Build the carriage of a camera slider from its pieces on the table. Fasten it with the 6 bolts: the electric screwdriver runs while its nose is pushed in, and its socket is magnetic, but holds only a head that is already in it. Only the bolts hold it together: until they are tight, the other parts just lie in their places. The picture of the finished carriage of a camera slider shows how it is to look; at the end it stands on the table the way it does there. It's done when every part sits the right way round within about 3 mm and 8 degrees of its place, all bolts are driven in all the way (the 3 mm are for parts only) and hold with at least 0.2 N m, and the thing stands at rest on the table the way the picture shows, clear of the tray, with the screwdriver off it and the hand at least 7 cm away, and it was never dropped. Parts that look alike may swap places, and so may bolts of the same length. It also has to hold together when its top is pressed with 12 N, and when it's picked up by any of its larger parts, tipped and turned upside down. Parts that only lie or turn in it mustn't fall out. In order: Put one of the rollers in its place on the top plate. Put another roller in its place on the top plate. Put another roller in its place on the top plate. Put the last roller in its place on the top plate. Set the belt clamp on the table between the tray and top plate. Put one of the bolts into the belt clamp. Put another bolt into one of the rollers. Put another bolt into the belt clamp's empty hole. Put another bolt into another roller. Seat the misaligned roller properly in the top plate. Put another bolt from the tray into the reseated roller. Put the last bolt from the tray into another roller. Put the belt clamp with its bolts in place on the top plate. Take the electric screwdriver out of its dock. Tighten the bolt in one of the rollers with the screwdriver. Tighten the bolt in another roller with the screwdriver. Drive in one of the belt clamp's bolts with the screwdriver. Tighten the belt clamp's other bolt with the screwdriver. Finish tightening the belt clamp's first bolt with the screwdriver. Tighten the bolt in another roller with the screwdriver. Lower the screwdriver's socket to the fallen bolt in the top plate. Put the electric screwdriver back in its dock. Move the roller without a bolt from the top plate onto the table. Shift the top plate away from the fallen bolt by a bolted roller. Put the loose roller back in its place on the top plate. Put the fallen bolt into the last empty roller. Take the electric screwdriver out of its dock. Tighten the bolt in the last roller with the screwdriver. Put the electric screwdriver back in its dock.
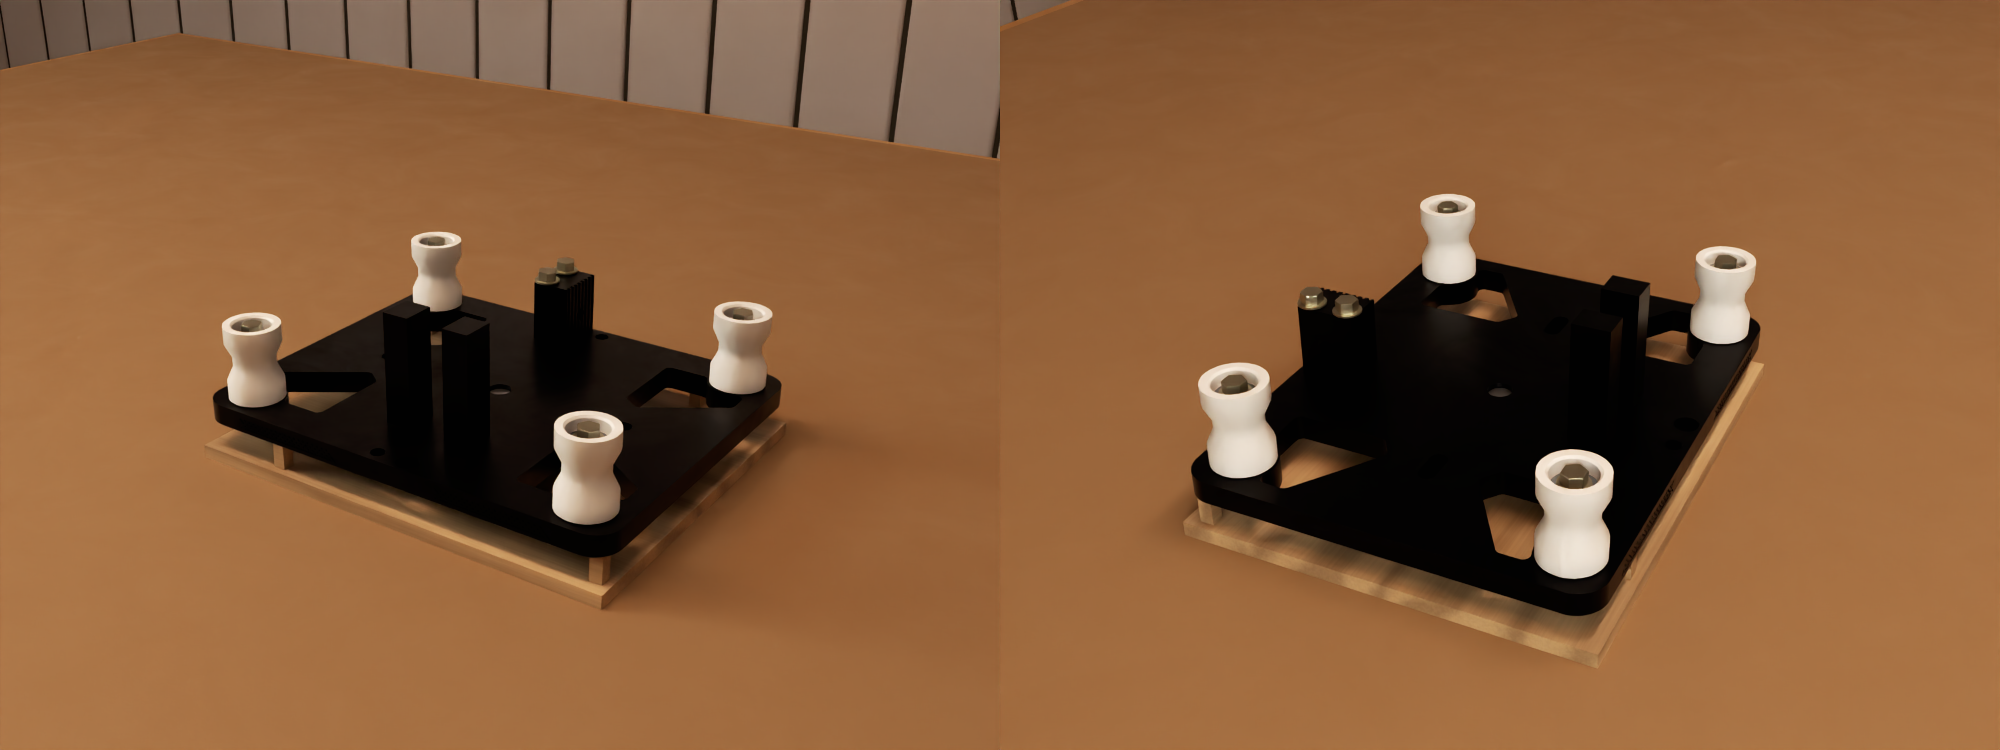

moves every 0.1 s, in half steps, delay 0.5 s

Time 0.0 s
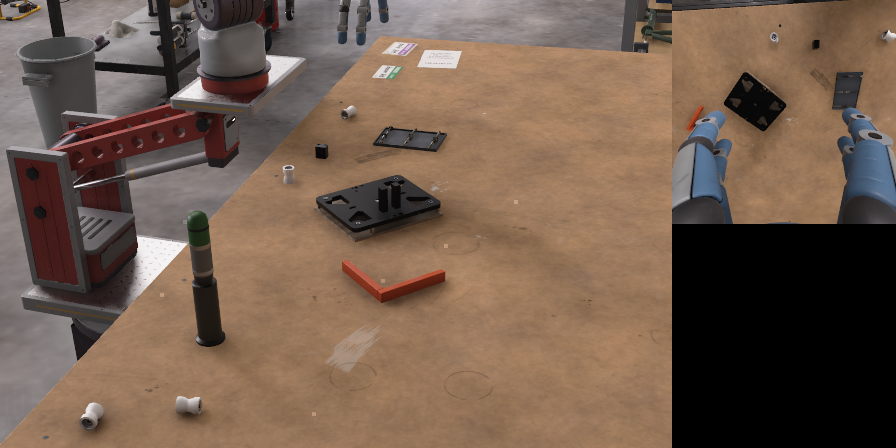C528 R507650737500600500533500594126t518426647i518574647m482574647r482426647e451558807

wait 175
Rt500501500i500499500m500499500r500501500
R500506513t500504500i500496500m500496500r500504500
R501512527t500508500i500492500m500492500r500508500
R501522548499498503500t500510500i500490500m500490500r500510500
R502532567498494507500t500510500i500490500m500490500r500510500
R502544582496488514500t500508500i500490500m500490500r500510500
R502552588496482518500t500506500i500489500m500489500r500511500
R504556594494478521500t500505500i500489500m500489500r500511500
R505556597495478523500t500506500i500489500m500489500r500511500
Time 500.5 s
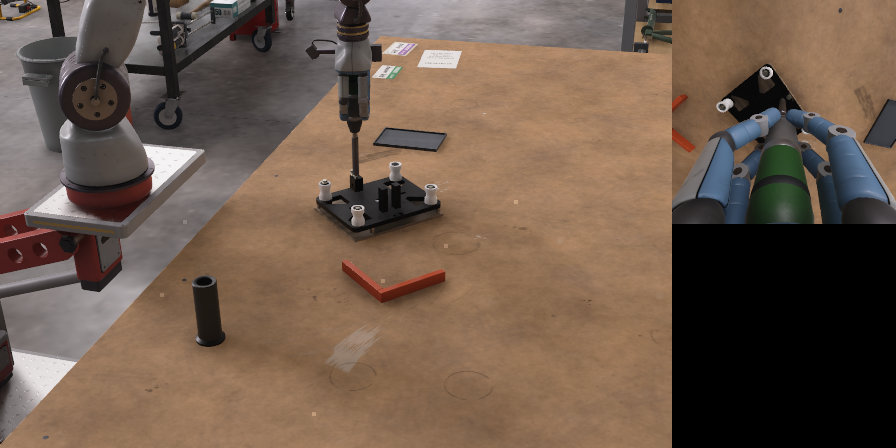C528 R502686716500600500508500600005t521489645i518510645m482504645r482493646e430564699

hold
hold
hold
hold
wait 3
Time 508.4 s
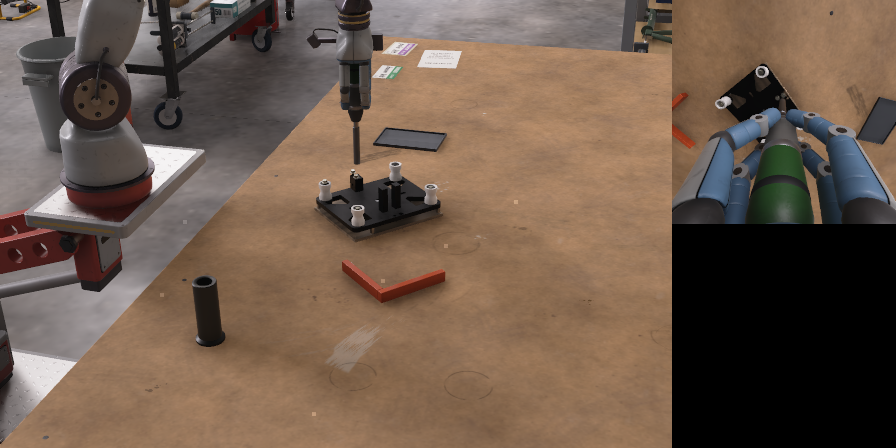C528 R503681719500600500508500600005t521489645i518510645m482504645r482493646e428563700

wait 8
R498500501
R494508502
R491512503
R491512503
R490508501
R494506500
R498504501
R500504500
R500504500
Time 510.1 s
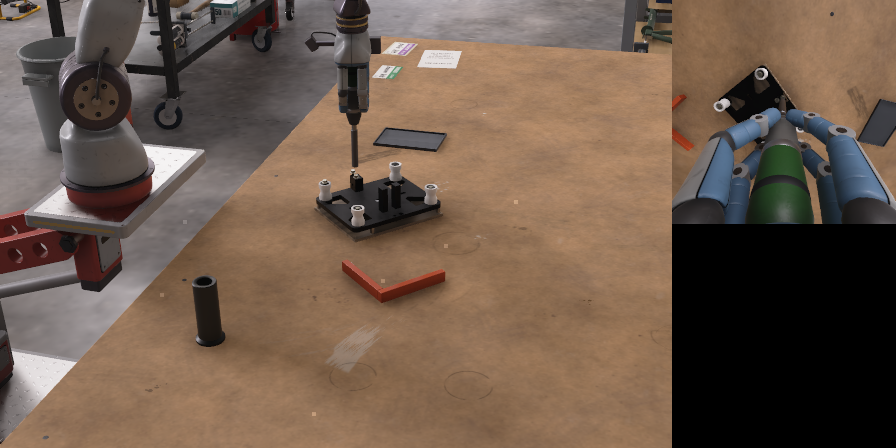C528 R501684720500600500508500600005t521489645i518510645m482504645r482493646e428563700

R500504500
R501506502
R498506501
R497506499
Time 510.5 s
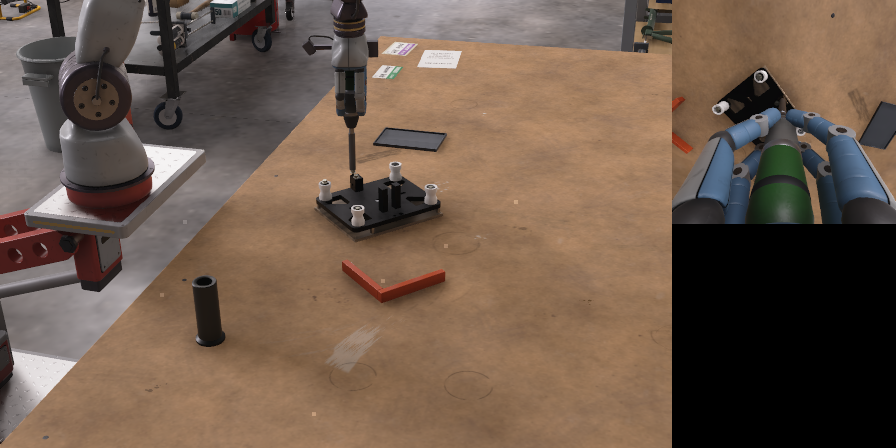C528 R500685720500600500508500600005t521489645i518510645m482504645r482493646e429563700

R497506499
R497508499
hold
hold
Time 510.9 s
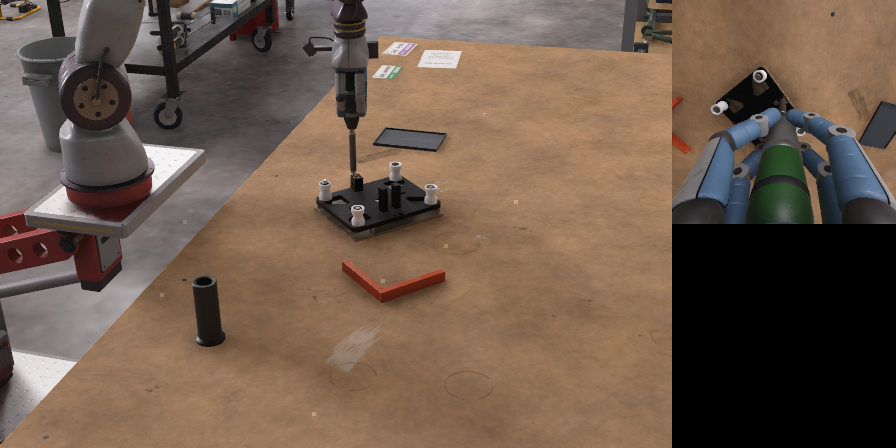C528 R501686720501600500508499600004t521489645i518510645m482504645r482493646e429564700

R497500499
R498494501
R498494501
hold
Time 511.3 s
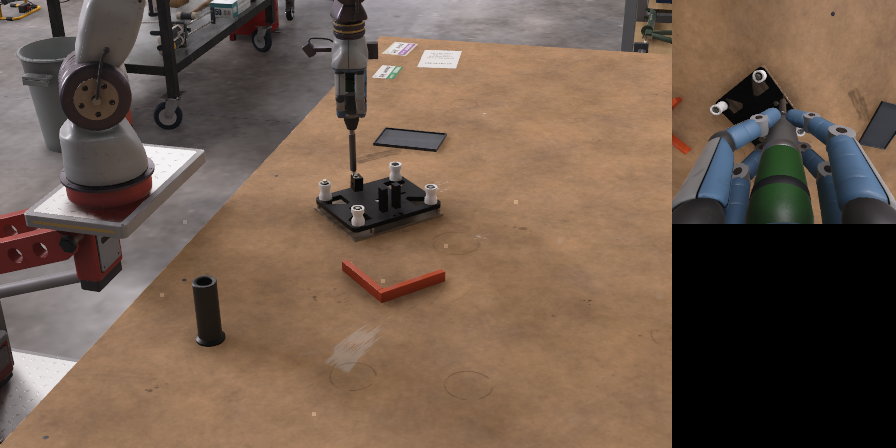C528 R500686720501600500508500600004t521489645i518510645m482504645r482493646e429564700

hold
hold
hold
hold
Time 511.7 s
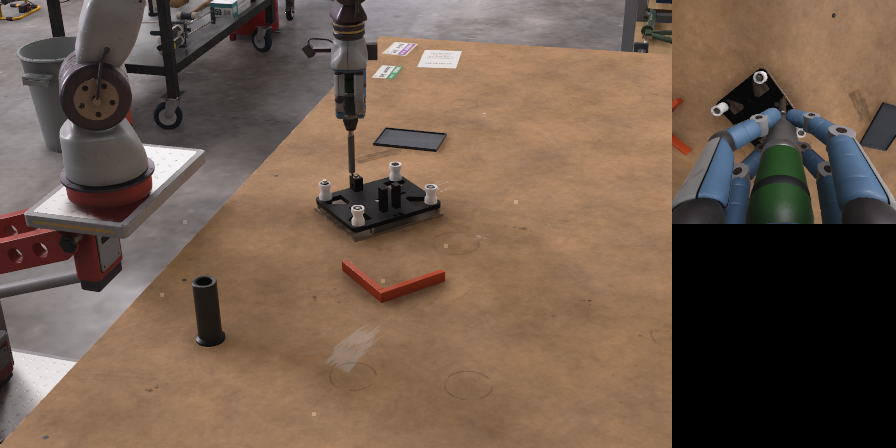C528 R500686720500600500508500600004t521489645i518510645m482504645r482493646e429564700

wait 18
R501502497
R501504497e499508498
R500504500
hold
hold
hold
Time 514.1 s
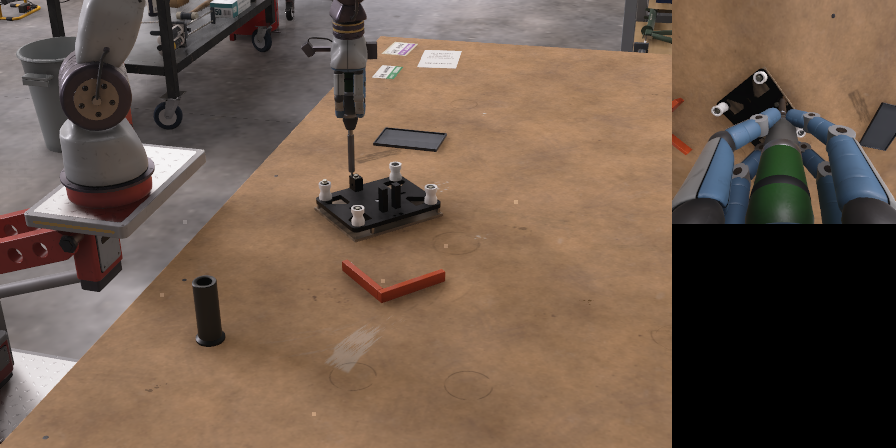C528 R500686720500600500508500600004t521489645i518510645m482504645r482493646e429564700

hold
hold
hold
hold
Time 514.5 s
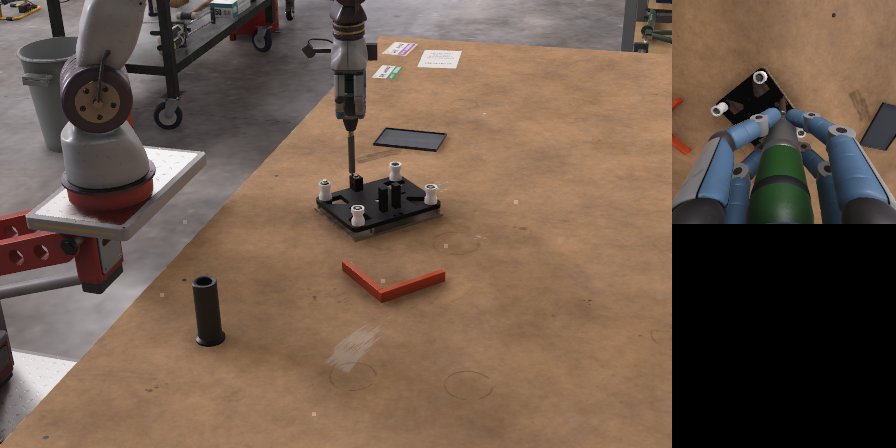C528 R500686720500600500508500600004t521489645i518510645m482504645r482493646e429564700

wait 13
R500504500
R499506498
R499508498
R499510498
hold
R500508500
hold
hold
hold
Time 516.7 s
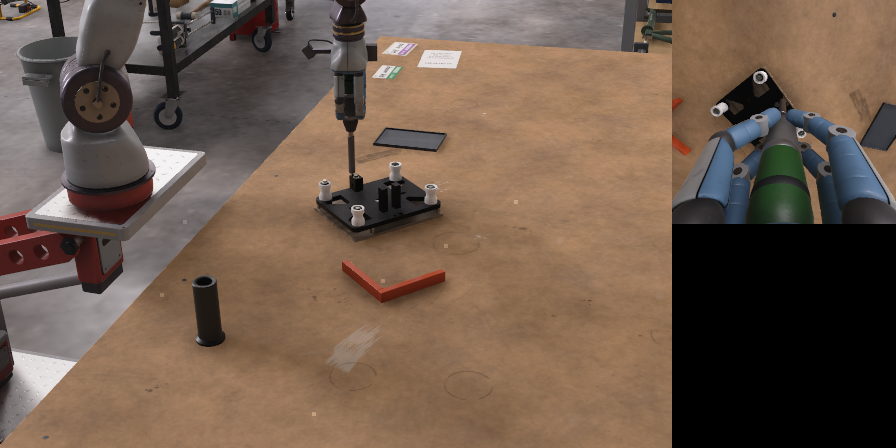C528 R500687719501600500508500600004t521489645i518510645m482504645r482493646e429565700

R499508498
hold
hold
hold
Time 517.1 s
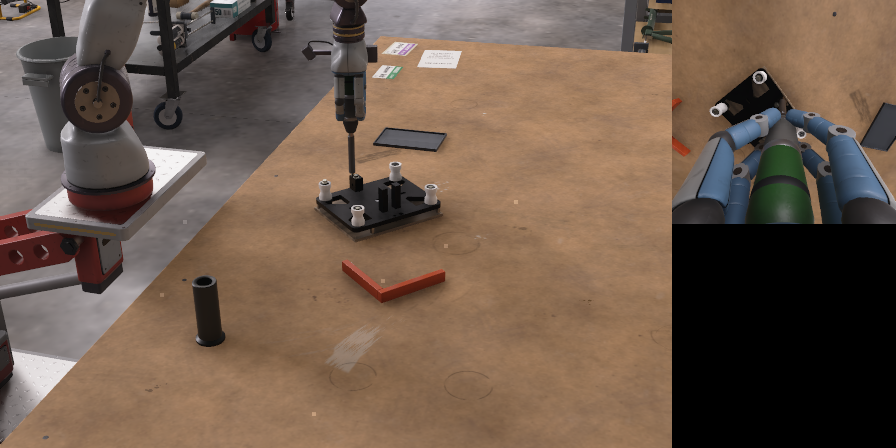C528 R500687719500600501508499600004t521489645i518510645m482504645r482493646e429565700

R500506500
hold
R500508500
hold
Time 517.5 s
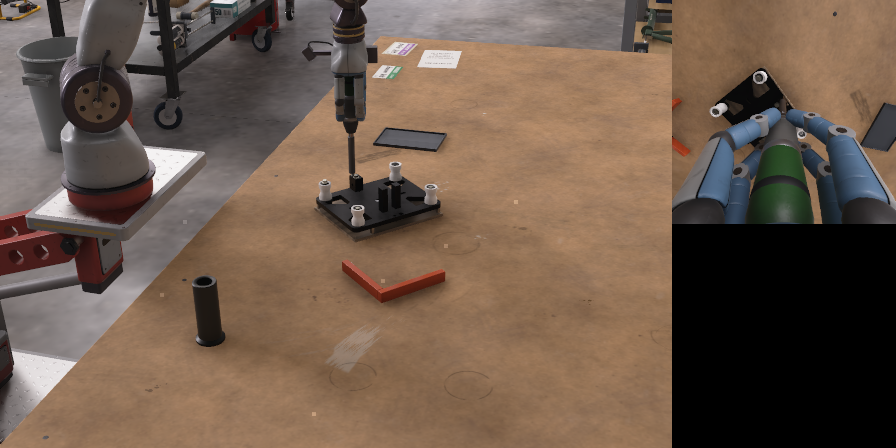C528 R500688719500600501508499600004t521489645i518510645m482504645r482493646e429565700

R500508500
hold
hold
R498506501
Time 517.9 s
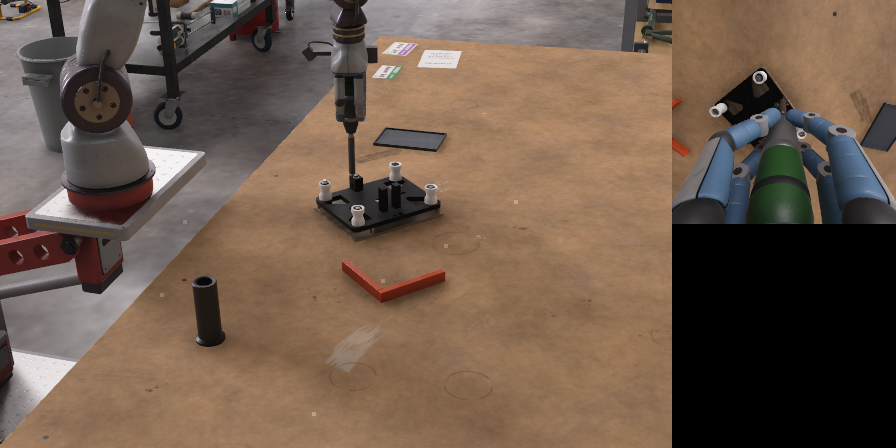C528 R500688719500600501508499600004t521489645i518510645m482504645r482493646e429565700

R498508501
hold
hold
hold
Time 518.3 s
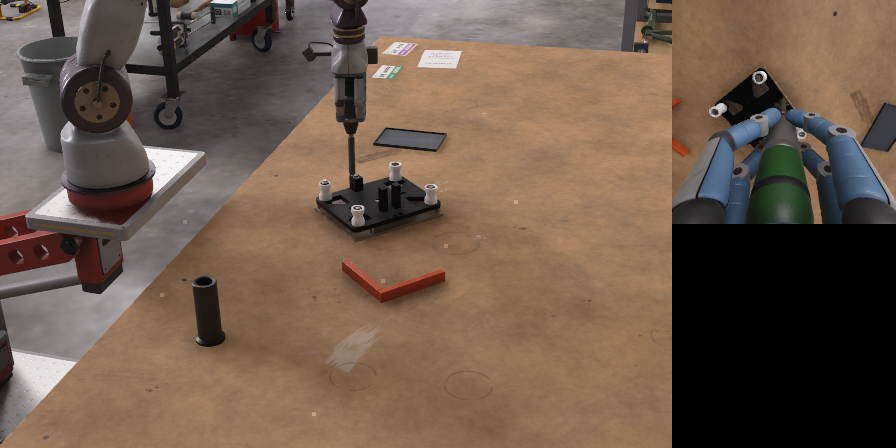C528 R500688719500600501508499600004t521489645i518510645m482504645r482493646e430565700

R502506499
hold
hold
R500508500
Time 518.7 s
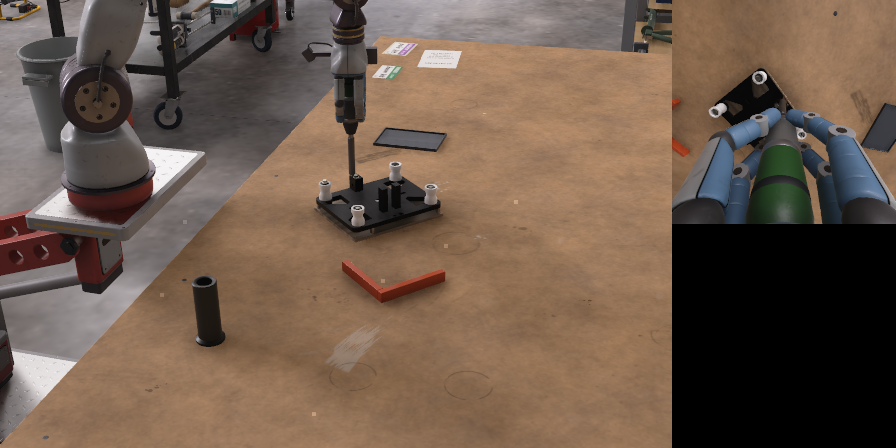C528 R500688720501600500508500600004t521489645i518510645m482504645r482493646e430565700

hold
hold
hold
hold
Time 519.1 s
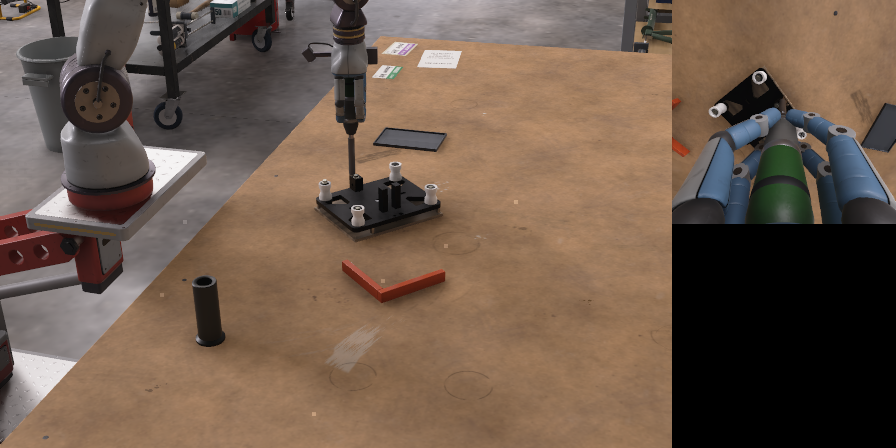C528 R500688720500600500508500600004t521489645i518510645m482504645r482493646e430565700

R499508498
hold
R498508501
hold
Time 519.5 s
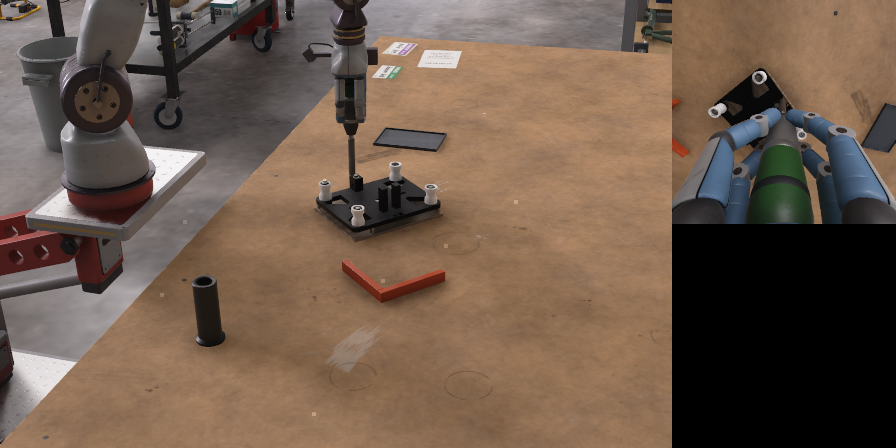C528 R500689720500600500508500600004t521489645i518510645m482504645r482493646e430565700

R499508498
Rr500533477
R500508500
R500508500
